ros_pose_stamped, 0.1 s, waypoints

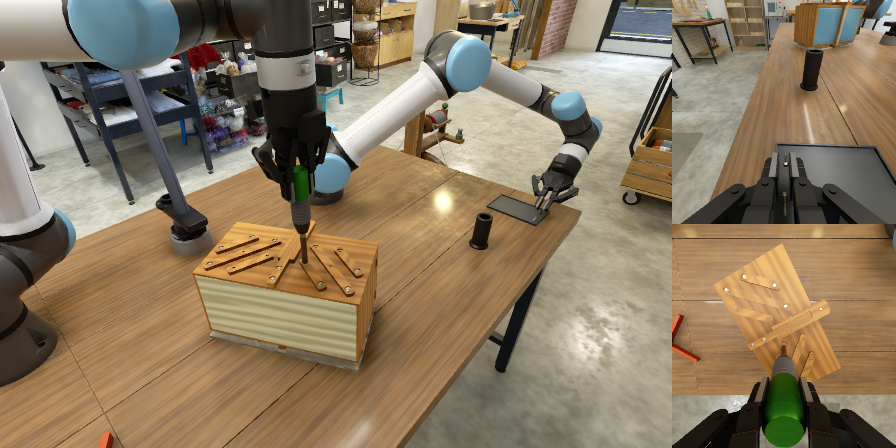R 443 23 338, 1 0 -100, 0 100 0, 31. L 628 750 45, 1 -85 -53, -100 -1 0, 10. Camera 854 -306 619, -58 58 -57, 72 70 -3
right_pose: {position: {x: 0.4434, y: 0.0233, z: 0.3383}, orientation: {x: 0.000, y: 1.000, z: 0.002, w: 0.003}}
right_gripper: {position: 0.0311}
left_pose: {position: {x: 0.6277, y: 0.7496, z: 0.0451}, orientation: {x: 0.621, y: -0.615, z: 0.345, w: 0.343}}
left_gripper: {position: 0.0101}

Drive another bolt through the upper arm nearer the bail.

right_pose: {position: {x: 0.4434, y: 0.0232, z: 0.3348}, orientation: {x: 0.001, y: 1.000, z: 0.002, w: 0.000}}
right_gripper: {position: 0.0212}
left_pose: {position: {x: 0.6280, y: 0.7500, z: 0.0460}, orientation: {x: 0.621, y: -0.615, z: 0.345, w: 0.343}}
